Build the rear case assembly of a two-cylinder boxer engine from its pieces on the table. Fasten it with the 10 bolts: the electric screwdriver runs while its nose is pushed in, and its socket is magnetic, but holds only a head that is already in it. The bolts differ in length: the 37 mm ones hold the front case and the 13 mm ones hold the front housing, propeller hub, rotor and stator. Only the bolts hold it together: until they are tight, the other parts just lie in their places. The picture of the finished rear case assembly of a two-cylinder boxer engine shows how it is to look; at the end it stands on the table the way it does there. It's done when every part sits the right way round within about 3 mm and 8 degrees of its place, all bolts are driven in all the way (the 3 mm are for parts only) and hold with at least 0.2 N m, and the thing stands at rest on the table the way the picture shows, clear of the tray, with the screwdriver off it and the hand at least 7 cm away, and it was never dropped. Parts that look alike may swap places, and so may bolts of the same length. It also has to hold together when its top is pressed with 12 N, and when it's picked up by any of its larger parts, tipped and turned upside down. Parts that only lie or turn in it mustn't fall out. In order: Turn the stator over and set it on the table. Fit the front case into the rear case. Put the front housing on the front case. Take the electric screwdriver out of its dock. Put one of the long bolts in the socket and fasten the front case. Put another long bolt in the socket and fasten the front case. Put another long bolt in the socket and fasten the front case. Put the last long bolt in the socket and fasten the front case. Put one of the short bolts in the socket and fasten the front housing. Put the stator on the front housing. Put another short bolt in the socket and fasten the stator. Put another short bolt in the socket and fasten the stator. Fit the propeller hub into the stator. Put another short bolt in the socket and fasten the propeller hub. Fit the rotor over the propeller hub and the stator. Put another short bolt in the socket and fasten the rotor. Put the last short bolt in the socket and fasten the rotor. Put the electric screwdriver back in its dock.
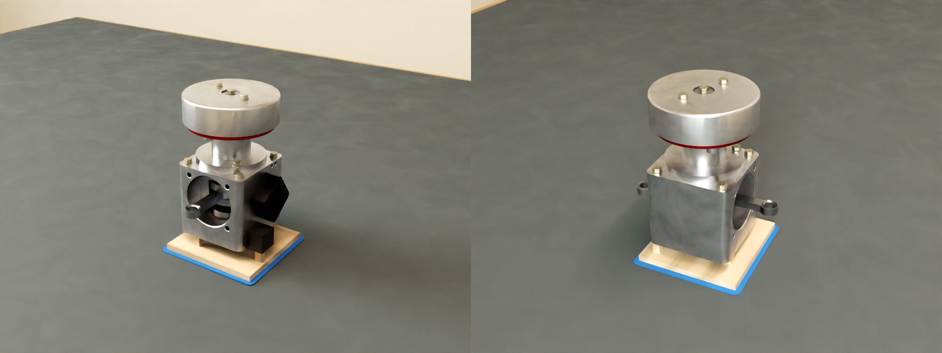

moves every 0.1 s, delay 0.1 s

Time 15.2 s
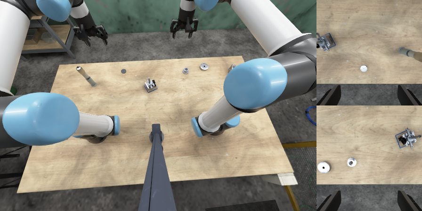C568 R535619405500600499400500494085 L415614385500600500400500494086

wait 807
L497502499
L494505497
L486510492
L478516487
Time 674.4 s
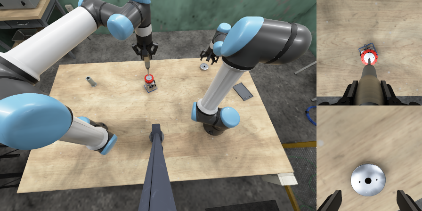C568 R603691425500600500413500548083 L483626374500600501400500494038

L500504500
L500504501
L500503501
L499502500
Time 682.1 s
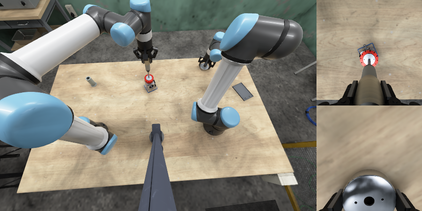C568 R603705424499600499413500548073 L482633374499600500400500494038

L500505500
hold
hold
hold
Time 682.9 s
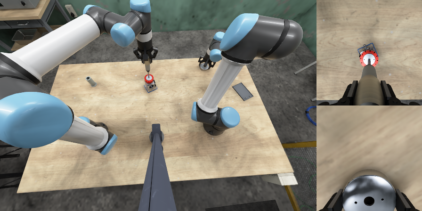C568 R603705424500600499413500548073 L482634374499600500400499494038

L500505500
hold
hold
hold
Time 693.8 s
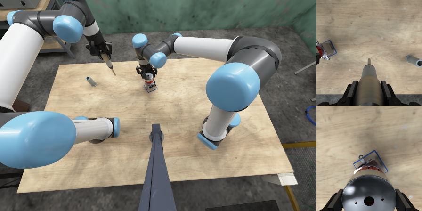C568 R482672374508600500401508509073 L422627375500600500400500494038

R500500500
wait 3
R500502500
R500503500
R501503500
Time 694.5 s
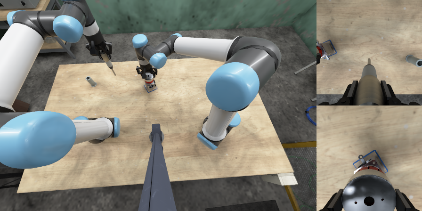C568 R482672374508600500401508509073 L422627375500600500400500494038

R501502500
R501502500
R500503500500500501500
R500504500500500502500
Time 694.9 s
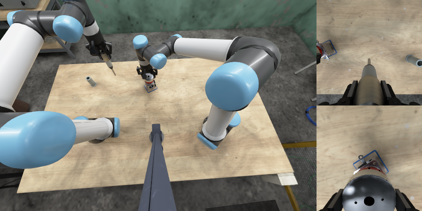C568 R482673374507600500401507509073 L422627375500600500400500494038

R500504500500500504500
R500503500501500505500
R500504500501500504500
R500504500
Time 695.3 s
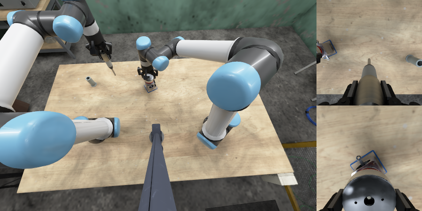C568 R482675374502600501400502509073 L422627375500600500400500494038

R500505500500500501500
R500505500
R500505500
hold
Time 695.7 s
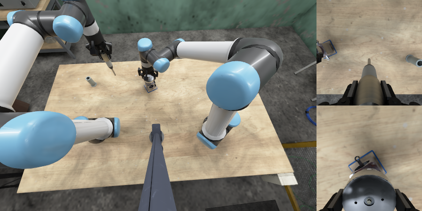C568 R482677374500600501400500509074 L422627375500600500400500494038

R500500500
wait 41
R500500500500500500514 L502498500
L506495501
R500499500 L513490503
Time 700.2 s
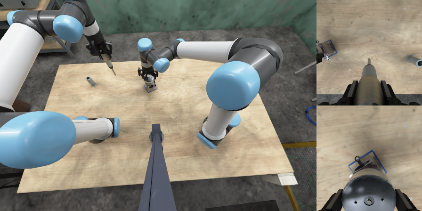C568 R482677374500600501400500509085 L423626375500600500400500494038

R500496500 L523484505
R501490499 L530479506
R503482499 L533476507
R508479499500501500497 L536476507
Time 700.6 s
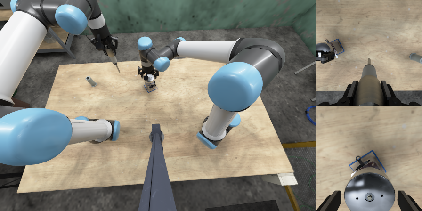C568 R483674374500600501400500509085 L434619377500600500400500494038

R518481497499503500500 L538479508
R528485496499505500497 L540484509
R536489495500506500500 L542490509
R542493493500507500495 L542495509
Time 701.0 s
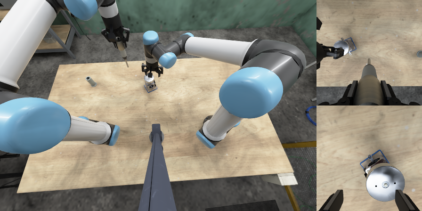C568 R492666373500600501401500514079 L451611381500600500400500494038

R546493493500507499500 L542498509501500499500
R546493494500507499496 L542499509
R546493494499508499500 L544500510
R546493493499508499497 L544500510500500500500
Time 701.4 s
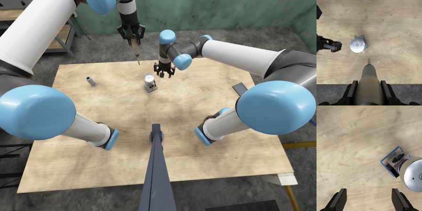C568 R512663370499600501403499525071 L470610385500600501400500494038

R545494493500507499500 L544499509
R546496493500507499495 L544498509
R547497493499508499500 L543498509
R547498493499508499496 L543496508
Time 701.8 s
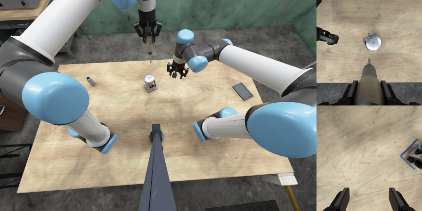C568 R532661367499600501407499536063 L489610389499600500400499494038

R547500493500508499500 L544494508
R546500494500508499496 L542494508
R546500494500507499500 L538495508
R547500494500507499496 L530495507501500499500
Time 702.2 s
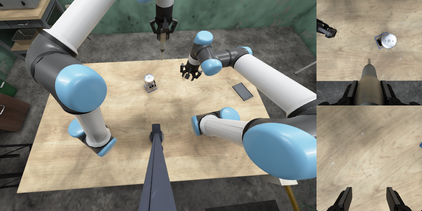C568 R552661364499600500412499547055 L508608393499600501400499494038

R547500493499508499500 L520496505
R548499493499508498496 L511497503
R548499494500508498500 L505499501
R547499494500508499495
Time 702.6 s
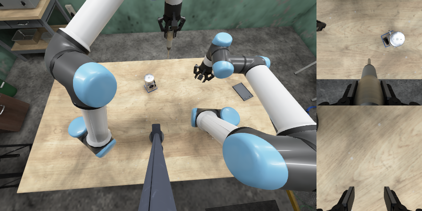C568 R573661360499600500418499557048 L516607394500600501400500494038

R548499494499508499500
R548500494499507499496
R548500493499507499500
R548500493499508499496
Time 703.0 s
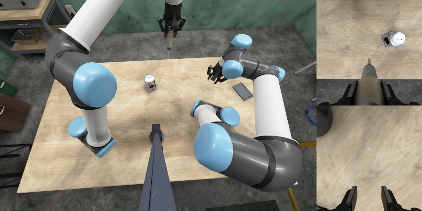C568 R593661358499600501425498566040 L516607394500600501400500494038

R547500493500508499500
R546501493500507499495
R547501493499508499500
R546504494499508499496
